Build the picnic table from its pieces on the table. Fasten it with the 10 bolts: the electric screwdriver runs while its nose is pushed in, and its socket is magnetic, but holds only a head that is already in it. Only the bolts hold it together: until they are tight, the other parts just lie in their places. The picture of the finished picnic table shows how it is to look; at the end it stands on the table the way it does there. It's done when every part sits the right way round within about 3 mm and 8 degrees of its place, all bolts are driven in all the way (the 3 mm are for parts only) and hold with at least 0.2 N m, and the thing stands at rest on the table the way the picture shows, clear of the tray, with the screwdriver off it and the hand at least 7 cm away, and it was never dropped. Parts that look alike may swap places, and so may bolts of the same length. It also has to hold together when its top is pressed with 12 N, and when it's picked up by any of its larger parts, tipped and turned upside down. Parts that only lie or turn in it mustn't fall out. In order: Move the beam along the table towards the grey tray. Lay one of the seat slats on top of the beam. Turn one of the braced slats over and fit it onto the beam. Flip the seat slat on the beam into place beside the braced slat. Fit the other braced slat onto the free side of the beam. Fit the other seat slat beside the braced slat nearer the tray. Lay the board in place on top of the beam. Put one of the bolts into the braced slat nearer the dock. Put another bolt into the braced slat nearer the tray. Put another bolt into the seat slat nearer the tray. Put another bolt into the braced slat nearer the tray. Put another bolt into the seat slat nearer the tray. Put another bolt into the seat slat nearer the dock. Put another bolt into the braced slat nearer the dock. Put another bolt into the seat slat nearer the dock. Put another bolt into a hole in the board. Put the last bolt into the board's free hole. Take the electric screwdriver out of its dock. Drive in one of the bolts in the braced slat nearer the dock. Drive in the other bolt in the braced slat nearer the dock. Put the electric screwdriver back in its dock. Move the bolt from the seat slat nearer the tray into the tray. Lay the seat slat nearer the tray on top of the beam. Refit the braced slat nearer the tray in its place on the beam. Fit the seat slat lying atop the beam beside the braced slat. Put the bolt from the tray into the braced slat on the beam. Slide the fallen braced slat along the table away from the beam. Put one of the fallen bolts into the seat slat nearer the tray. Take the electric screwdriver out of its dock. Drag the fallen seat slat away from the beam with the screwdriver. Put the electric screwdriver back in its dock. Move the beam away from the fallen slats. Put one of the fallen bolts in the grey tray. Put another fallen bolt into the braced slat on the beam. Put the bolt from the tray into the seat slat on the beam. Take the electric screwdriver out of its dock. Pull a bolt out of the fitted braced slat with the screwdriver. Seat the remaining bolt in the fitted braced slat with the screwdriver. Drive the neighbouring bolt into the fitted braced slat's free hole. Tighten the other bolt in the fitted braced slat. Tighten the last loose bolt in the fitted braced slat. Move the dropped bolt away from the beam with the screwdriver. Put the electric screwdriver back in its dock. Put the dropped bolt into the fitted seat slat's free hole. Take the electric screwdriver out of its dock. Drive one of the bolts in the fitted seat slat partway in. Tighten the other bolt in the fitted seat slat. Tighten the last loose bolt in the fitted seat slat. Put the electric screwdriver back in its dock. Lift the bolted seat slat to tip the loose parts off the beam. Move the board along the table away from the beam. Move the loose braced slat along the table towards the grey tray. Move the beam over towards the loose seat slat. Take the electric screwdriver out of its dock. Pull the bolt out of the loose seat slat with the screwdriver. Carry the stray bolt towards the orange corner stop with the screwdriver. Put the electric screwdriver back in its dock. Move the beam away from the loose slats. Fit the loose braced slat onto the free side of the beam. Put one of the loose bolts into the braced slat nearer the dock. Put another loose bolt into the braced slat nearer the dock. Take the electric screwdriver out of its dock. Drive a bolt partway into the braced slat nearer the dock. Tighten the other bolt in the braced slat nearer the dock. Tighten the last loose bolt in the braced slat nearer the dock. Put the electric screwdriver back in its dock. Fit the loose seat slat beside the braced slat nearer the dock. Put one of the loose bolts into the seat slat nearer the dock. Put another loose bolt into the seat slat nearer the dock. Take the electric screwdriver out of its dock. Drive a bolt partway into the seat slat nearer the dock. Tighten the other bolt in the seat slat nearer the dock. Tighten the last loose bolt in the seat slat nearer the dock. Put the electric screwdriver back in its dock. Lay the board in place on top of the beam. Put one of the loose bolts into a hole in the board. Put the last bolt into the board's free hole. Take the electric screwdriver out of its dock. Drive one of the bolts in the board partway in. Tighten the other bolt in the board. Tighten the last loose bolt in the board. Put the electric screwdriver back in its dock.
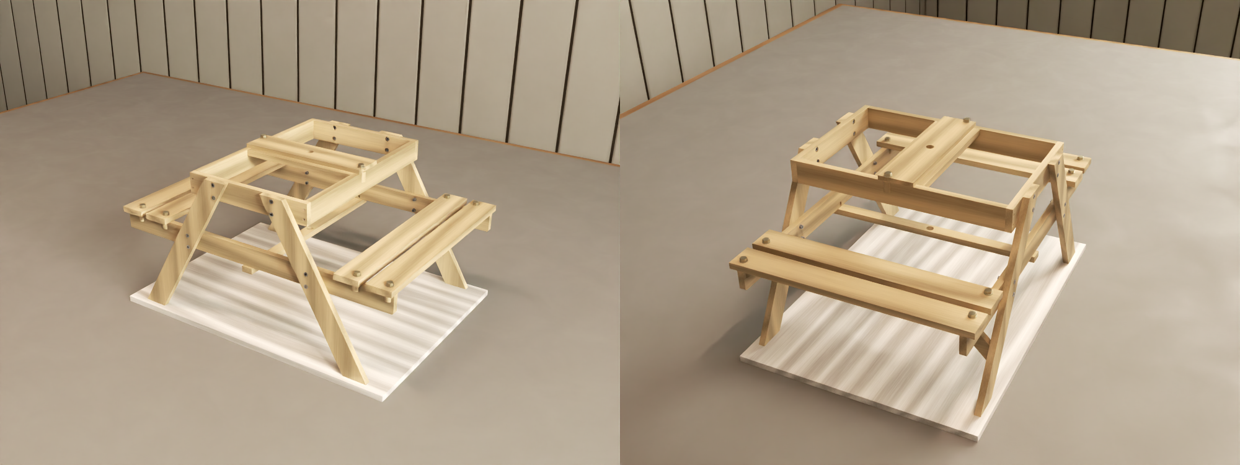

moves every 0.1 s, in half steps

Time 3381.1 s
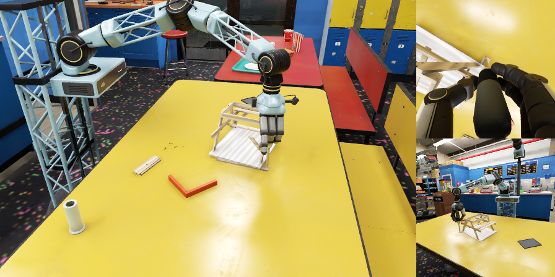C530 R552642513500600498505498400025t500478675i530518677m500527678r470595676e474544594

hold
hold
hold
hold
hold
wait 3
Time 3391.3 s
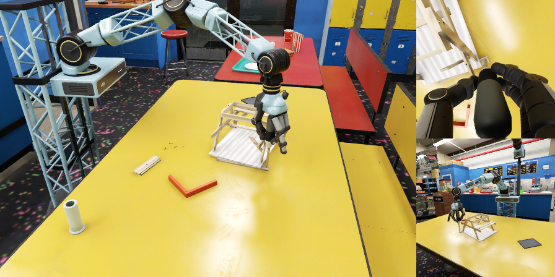C530 R552642511501600498569498427025t500478675i530518677m500527678r470595676e472540590

R501494498501464498500
R500494500500464500500
R503496499500464500500
R502496496500464500500
R501496498500462500500e498498492
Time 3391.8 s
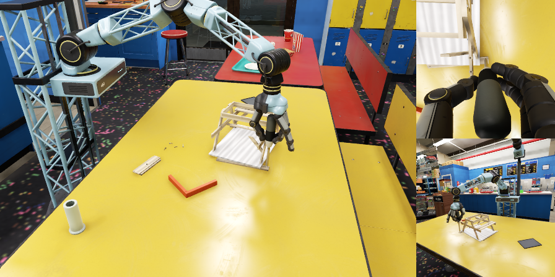C530 R553642511502600499589498455025t500478675i530518677m500527678r470595676e471538586

R500496500500462500500
R500496500501464498500
R499494497501464498500
hold
R500496500500510500500
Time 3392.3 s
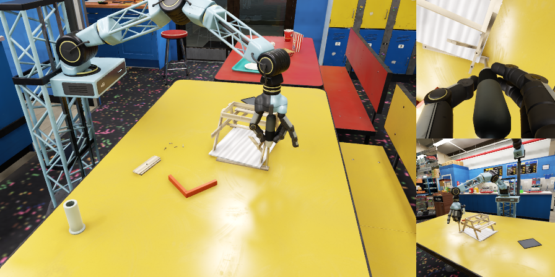C530 R553642510503600499599497484025t500478675i530518677m500527678r470595676e470536584

R499496502500532500500
R498496504500538500500
R496496503500538500500e507508513
R496496503500536500500
R497496501500536500500
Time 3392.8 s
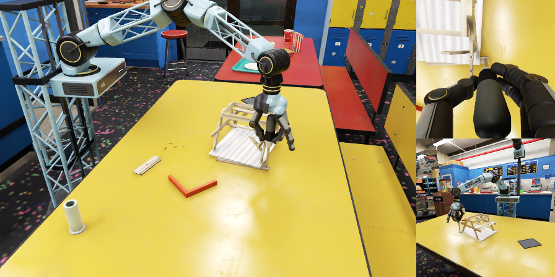C530 R553642511502600498588498453025t500478675i530518677m500527678r470595676e471538587

R499494502501536498500
R497496501501536498500
R496496503500538500500
R498496504500538500500
R500496504500536500500e507510513
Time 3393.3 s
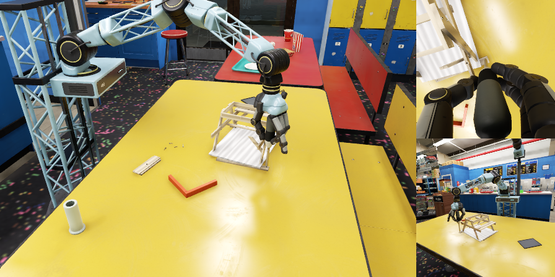C530 R552642511501600498567497426025t500478675i530518677m500527678r470595676e472539589

R498496504500536500500
R500496504500536500500
R499496502500536500500
R498496504501536498500
R498496504501536498500
